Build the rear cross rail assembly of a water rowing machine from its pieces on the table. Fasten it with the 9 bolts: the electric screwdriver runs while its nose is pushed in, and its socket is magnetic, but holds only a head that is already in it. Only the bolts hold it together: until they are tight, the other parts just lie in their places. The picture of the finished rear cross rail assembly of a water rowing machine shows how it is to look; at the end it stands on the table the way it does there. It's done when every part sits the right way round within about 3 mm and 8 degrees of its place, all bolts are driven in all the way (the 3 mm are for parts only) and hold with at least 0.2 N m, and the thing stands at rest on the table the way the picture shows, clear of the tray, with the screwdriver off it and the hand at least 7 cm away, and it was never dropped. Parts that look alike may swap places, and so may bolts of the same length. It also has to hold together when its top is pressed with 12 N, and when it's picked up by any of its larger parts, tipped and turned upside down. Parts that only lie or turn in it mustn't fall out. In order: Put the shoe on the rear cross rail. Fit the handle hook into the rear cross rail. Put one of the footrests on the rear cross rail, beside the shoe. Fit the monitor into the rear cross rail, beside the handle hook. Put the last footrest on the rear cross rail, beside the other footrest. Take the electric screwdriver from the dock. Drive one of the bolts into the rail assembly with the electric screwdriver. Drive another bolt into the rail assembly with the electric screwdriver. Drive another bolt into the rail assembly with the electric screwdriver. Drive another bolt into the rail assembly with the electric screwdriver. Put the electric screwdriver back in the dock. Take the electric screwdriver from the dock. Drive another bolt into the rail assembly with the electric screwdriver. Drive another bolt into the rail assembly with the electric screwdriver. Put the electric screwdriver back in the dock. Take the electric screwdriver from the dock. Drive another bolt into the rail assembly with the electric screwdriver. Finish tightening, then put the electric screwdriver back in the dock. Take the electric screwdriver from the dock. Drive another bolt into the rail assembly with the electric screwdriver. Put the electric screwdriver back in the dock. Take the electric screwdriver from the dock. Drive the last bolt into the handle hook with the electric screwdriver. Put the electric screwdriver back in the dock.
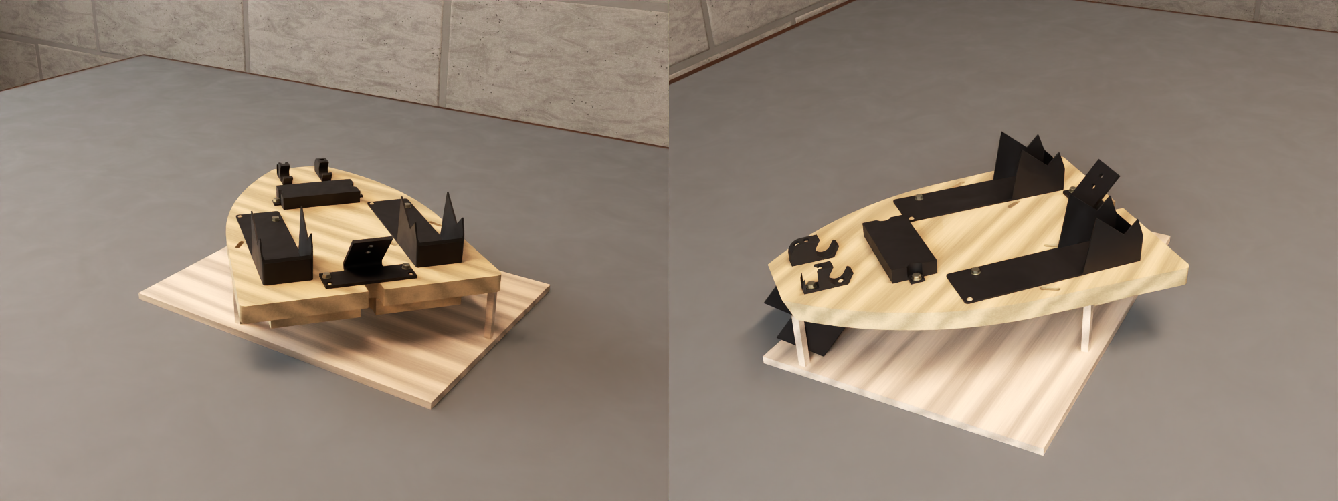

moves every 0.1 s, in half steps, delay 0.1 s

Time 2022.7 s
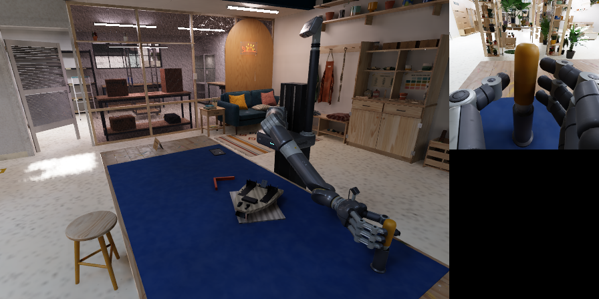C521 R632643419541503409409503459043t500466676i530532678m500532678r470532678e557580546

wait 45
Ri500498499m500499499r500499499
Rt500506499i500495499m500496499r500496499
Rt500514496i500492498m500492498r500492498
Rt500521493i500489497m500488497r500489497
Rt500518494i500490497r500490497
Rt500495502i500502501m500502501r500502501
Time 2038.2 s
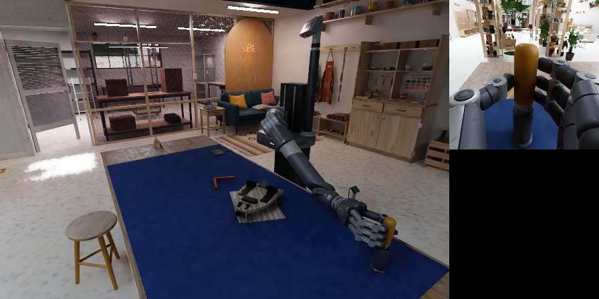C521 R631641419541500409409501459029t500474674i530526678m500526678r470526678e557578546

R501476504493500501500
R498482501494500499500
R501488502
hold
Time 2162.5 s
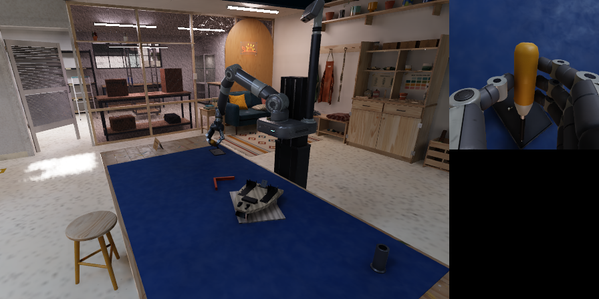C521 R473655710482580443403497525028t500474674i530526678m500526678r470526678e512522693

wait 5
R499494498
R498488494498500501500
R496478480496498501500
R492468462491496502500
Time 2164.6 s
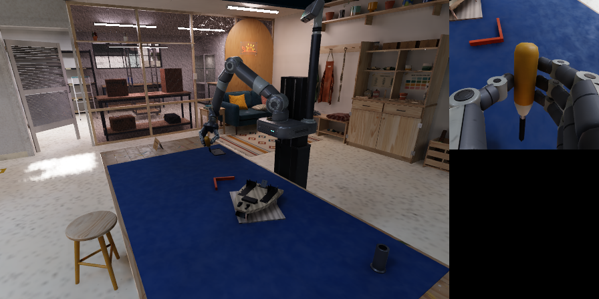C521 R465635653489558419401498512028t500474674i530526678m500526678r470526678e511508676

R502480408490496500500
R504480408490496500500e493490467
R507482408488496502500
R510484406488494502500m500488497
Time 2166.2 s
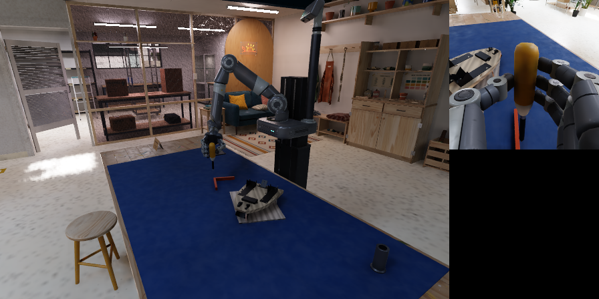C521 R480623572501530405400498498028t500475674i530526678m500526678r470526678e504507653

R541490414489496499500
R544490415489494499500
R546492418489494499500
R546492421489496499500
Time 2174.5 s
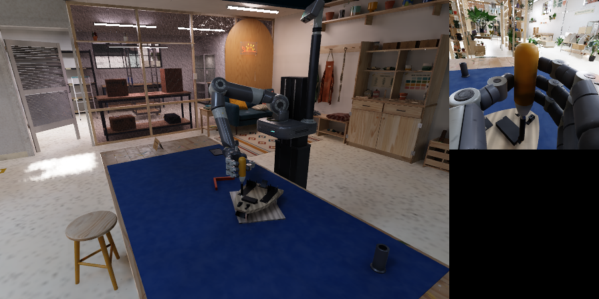C521 R518624514518494402402500482028t500475674i530526678m500526678r470526678e487540625

hold
hold
hold
hold
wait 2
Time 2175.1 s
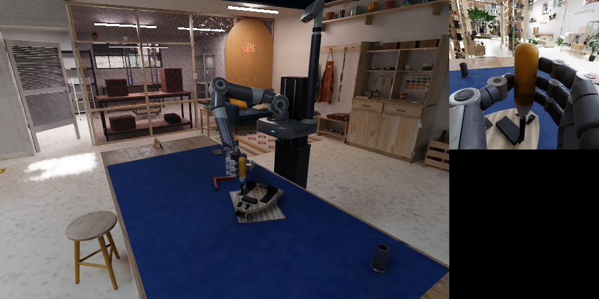C521 R518624514518494402402500482028t500475674i530526678m500526678r470526678e487540625

hold
hold
hold
hold
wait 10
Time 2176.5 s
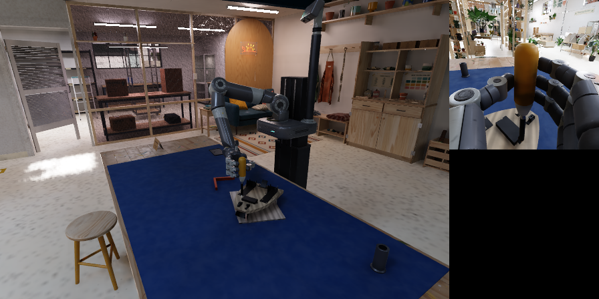C521 R518624514518494402402500482028t500475674i530526678m500526678r470526678e487540625

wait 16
Rr500488496
hold
hold
hold
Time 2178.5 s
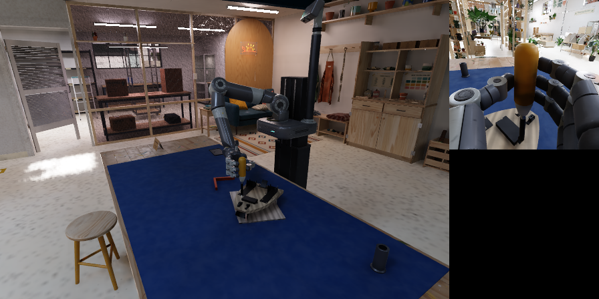C521 R518624514518494402402500482028t500475674i530526678m500526678r470526678e487540625

hold
hold
hold
hold
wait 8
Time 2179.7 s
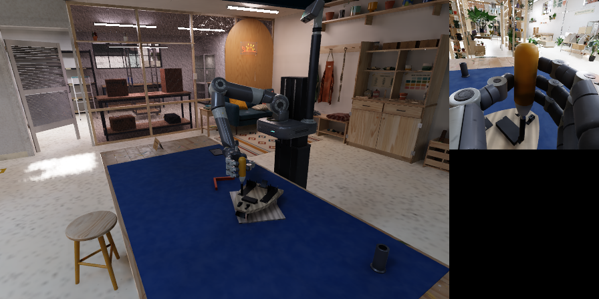C521 R518624514518494402402500482028t500475674i530526678m500526678r470526678e487540625

hold
hold
R500500500497500500500i500486496
R503504500496498498500
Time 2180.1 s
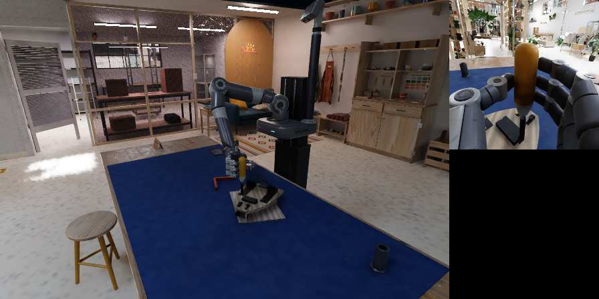C521 R518624514518494402402500482028t500475674i530526678m500526678r470526677e487541625

R503506500
R502504499
R502502499
R502504499
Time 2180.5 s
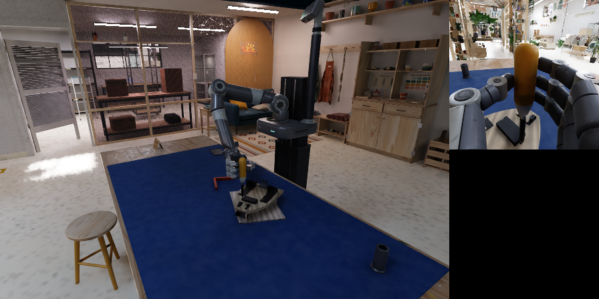C521 R518626513519492402402500481028t500475674i530526678m500526678r470526678e487543625

hold
R500502500
hold
hold
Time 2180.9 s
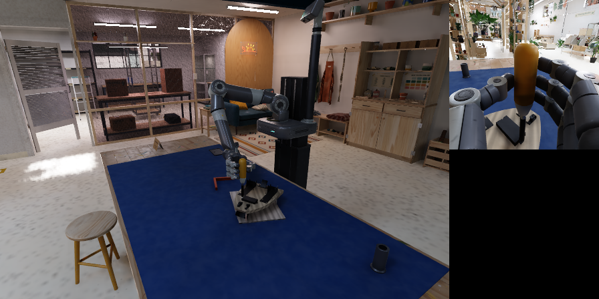C521 R518626513519492402402500481028t500475674i530526678m500526678r470526678e486544624

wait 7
R502502499
R502504499
hold
R500506500
hold
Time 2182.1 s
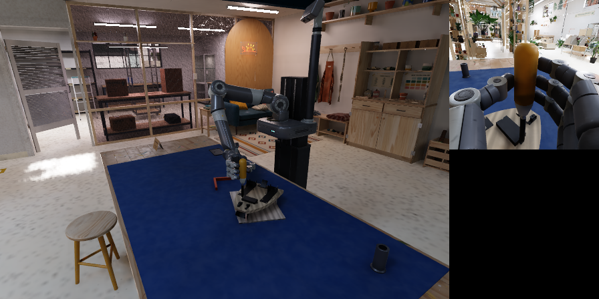C521 R518627513519492402402500481028t500475674i530526678m500526678r470526677e486545624

R500506500
hold
R500506500
hold
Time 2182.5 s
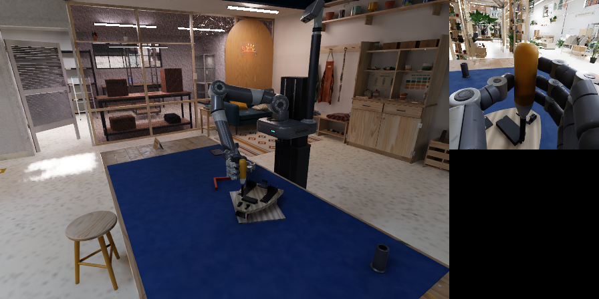C521 R518627513519492402402500481028t500475674i530526678m500526678r470526677e486545624

Rr500488497
R499506498i500486495
hold
R498506501
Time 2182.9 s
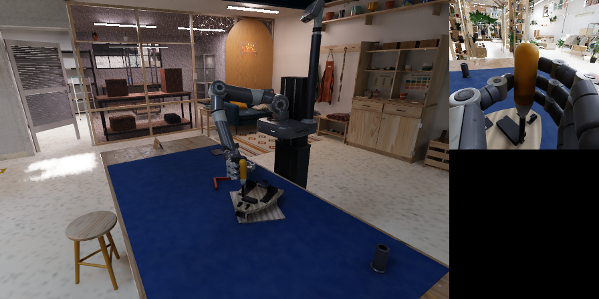C521 R518627513519492402402500481028t500475674i530526678m500526678r470525677e486545624

hold
hold
hold
R500502500
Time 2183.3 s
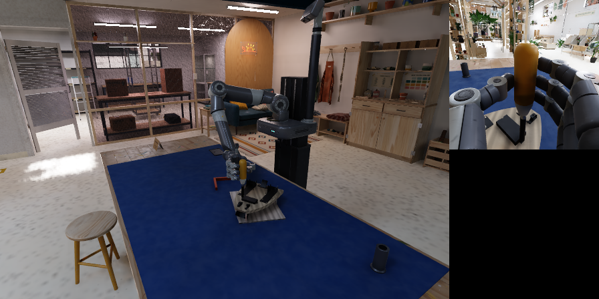C521 R518628513519492402402500481028t500475674i530526678m500526678r470526678e486546624

hold
Re496510508
Rt500523491
hold
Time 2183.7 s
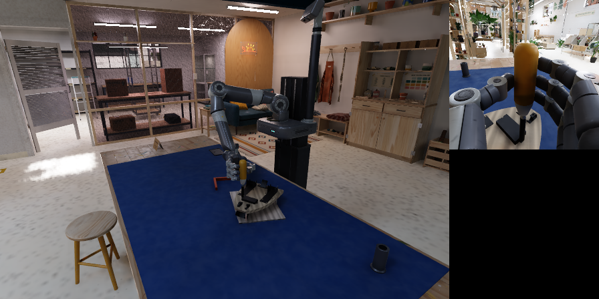C521 R518628513519492402402500481028t500475674i530526678m500526678r470526678e486546625

hold
hold
hold
R500504500
R500506500
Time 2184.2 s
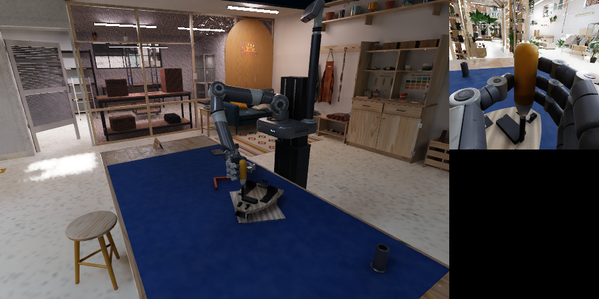C521 R518628513519492402402500481028t500475674i530526678m500526678r470526678e486546625

hold
hold
R499506498
hold
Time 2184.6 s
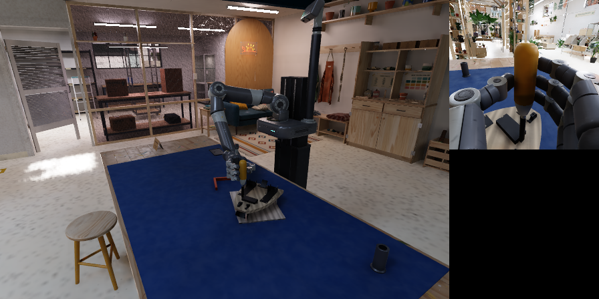C521 R518628513519492402402500481028t500475674i530526678m500526678r470526678e486547625

R500506500
hold
R498508501
hold
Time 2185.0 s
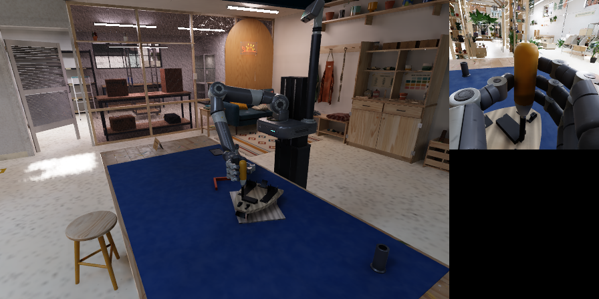C521 R518629513519492402402500481028t500475674i530526678m500526678r470526678e485547625

hold
R500506500
hold
R500508500
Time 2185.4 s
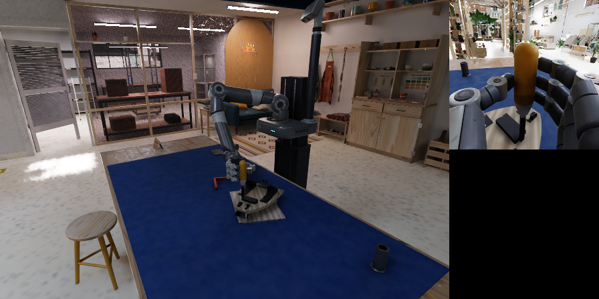C521 R518629513519492402402500481028t500475674i530526678m500526678r470526678e485548625

hold
hold
hold
hold
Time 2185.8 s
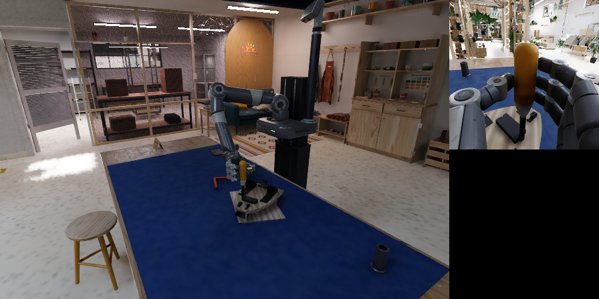C521 R518629513519492402402500481028t500475674i530526678m500526678r470526678e485548625

R498508501
hold
hold
hold
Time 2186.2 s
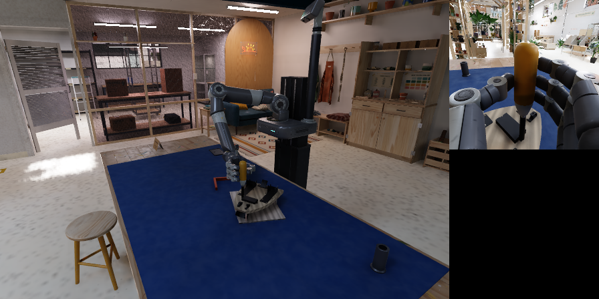C521 R518629513519492402402500481028t500475674i530526678m500526678r470526678e485548625

hold
R500508500
hold
hold
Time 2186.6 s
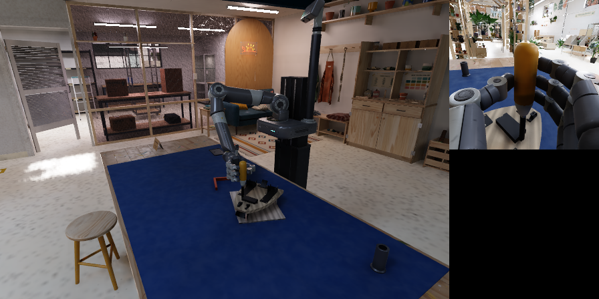C521 R518629513519492402402500481028t500475674i530526678m500526678r470526678e485548625

hold
hold
hold
hold
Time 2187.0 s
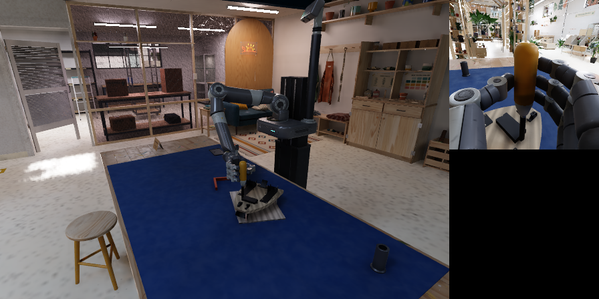C521 R518630513519492402402500481028t500475674i530526678m500526678r470526678e485548625

hold
hold
R498508501
hold
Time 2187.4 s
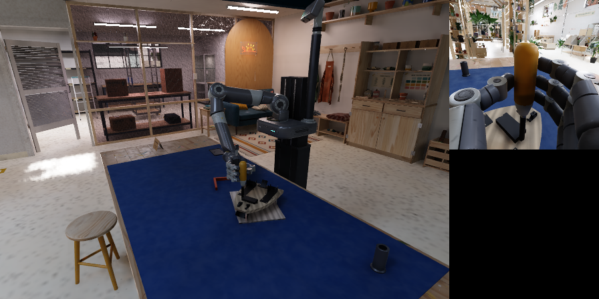C521 R518630513519492402402500481028t500475674i530526678m500526678r470526678e485548625

hold
hold
hold
Re496514514
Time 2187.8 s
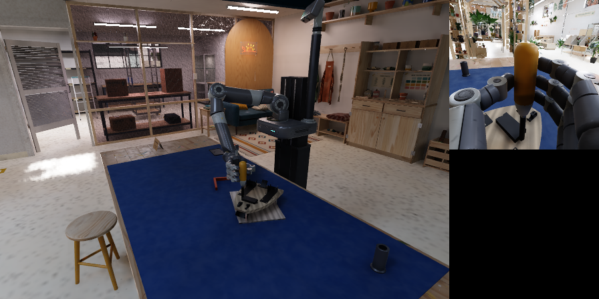C521 R518630513519492402402500481028t500475674i530526678m500526678r470526678e485549625

hold
R498506501500502500500t500520492i500484495m500486495
Rt500511497i500492499m500491498r500491498
Ri500494500m500493499r500493499
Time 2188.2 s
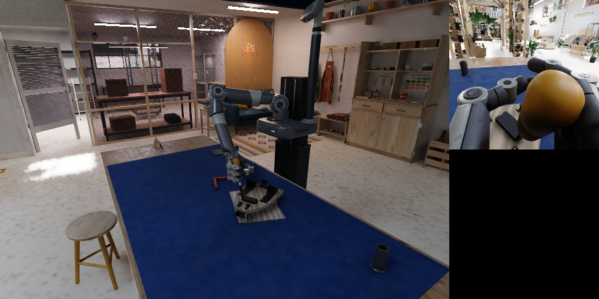C521 R518631513518492402402500482000t500495667i530513674m500514674r470514675e485550627

R500502500t500506499i500495500m500493499r500494499
R500500500t500507498i500495499m500491498r500495499
Rt500508497i500495499m500490497r500495499
Rt500508497m500489497
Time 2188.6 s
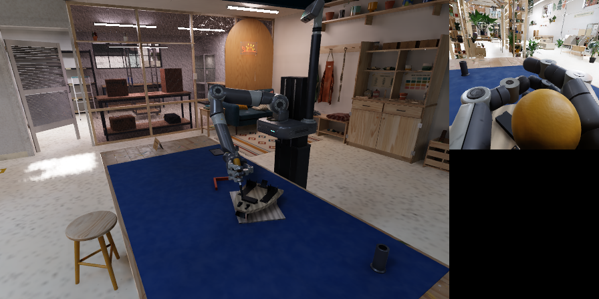C521 R518631513518492402402500482000t500497668i530506673m500514676r470506673e484551627

Rt500509497i500497500m500488497r500497500
Ri500497500m500487496r500498500
Rt500509496i500497500m500486496r500498500
Rt500510495i500497500m500485495r500497500
Rt500511495i500497500m500484495r500497500
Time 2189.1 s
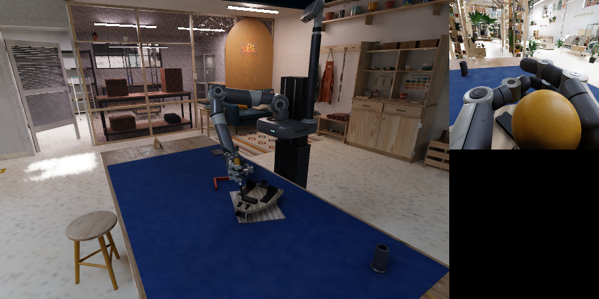C521 R518631513518492402402500482000t500498669i530502673m500515678r470503673e484551627

Rr500497500
Rt500512494i500498499m500483494
Ri500497499m500482493r500498499
Rt500512493r500498499
hold
Rm500481493
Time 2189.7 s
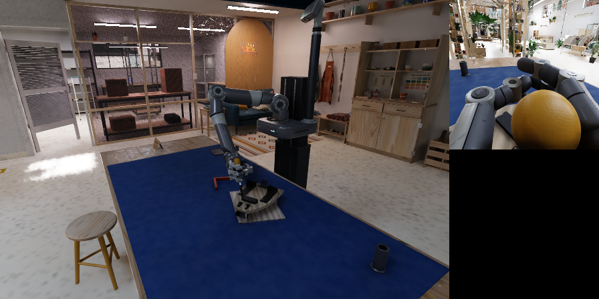C521 R518631513518492402402500482000t500500670i530498672m500515679r470499672e484551627

Rr500499500
hold
Rt500512493
hold
hold
Ri500499500
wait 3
Rt500513493r500499500
hold
Rm500480493
Ri500499500
hold
Rm500479492r500499500
Rt500513492i500499500
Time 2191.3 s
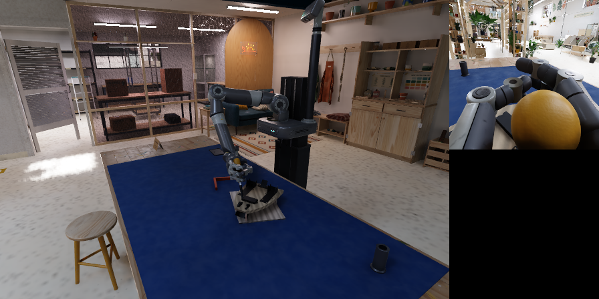C521 R518631513518492402402500482000t500500670i530496672m500515680r470497672e484551627

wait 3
Rt500514492
Rm500479492
hold
Ri500499500
Rm500478492r500499500
hold
hold
Rt500514492i500499499m500478491
hold
hold
Ri500499500
Rm500477491r500499500
hold
hold
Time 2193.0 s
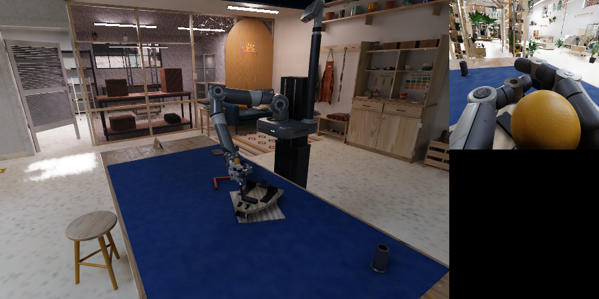C521 R518631513518492402402500482000t500501671i530494672m500515680r470494672e484551627

Rt500515491
Ri500499500
hold
hold
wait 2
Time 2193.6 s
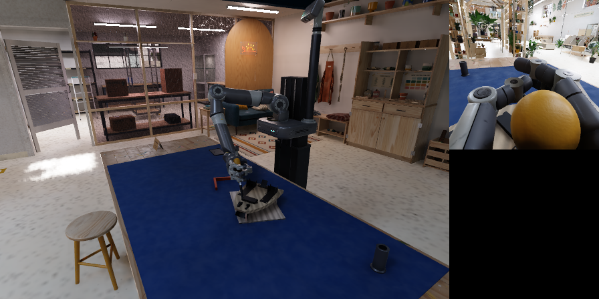C521 R518631513518492402402500482000t500501671i530494672m500516680r470494672e484551627

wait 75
R500500497
R500498497500500500500
R502498496
R502498496
R501496494
R501496492499500498500
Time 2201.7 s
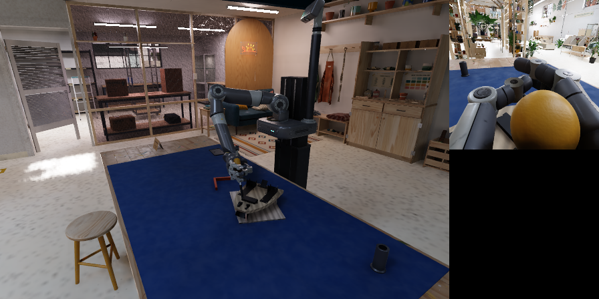C521 R518630512518491402402500482000t500501671i530494672m500516680r470494672e485550626

R501496492497500500500
R502496490
R501496489
R501496489
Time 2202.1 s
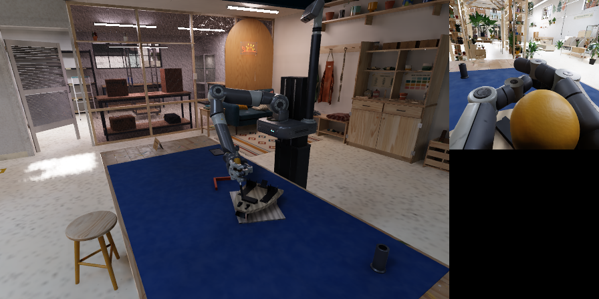C521 R518629510518491402402500482000t500501671i530494672m500516680r470494672e485550625

R503494487497500500500
R501494486
R501496486497500500500
R501496486496500498500
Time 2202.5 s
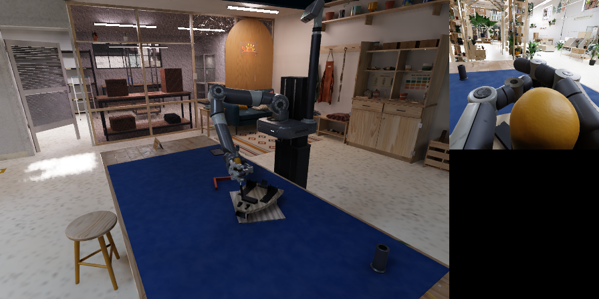C521 R519628508518489402402500482000t500501671i530494672m500516680r470494672e485551624

R501496486
R501494486
R500494484497500500500
R500496484
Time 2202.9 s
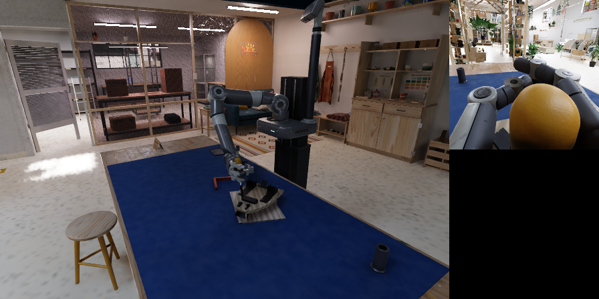C521 R519626504518487403402500482000t500501671i530494672m500516680r470494672e485552622

R501498486
R503496487497500500500
R503496487
R500496487
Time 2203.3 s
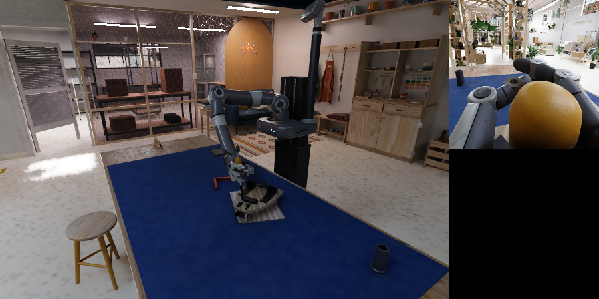C521 R519626501518486403402500482000t500501671i530494672m500516680r470494672e485553620

R500496487497500500500
R503496487
R503498487
R501498489
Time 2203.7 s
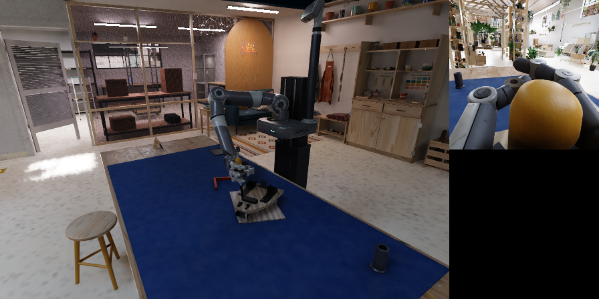C521 R519625499518484403402500481000t500501671i530494672m500516680r470494672e486554618

R500500490499502498500
R501500492497502500500
R501500492
R499498493
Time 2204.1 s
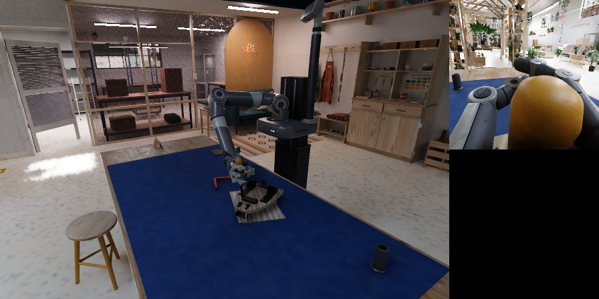C521 R520625497518483403402500482000t500501671i530494672m500516680r470494672e486555617

R501498494499500498500
R502498496
R502500496t500503499i500507503m500484494r500506503
Rt500515492i500499500m500476491r500499500
